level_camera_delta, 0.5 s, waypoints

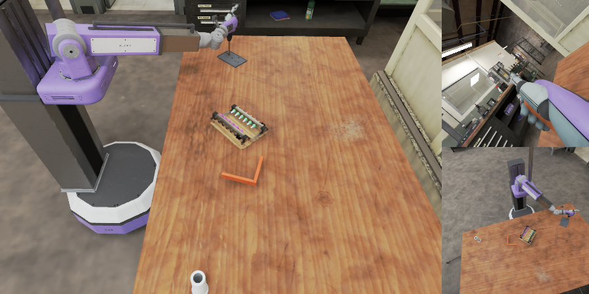R 28 681 1530, -24 -4 97, 97 -7 24, 0, tips 66 95 80, 22 32 69, 5 31 70, -11 31 70, -28 37 72. Base. Camera 1655, 0 75 66, 100 0 0

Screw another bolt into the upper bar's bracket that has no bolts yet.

R502500462500513500500t499501500i500500493m500502493r500501495l500500498 B500500500
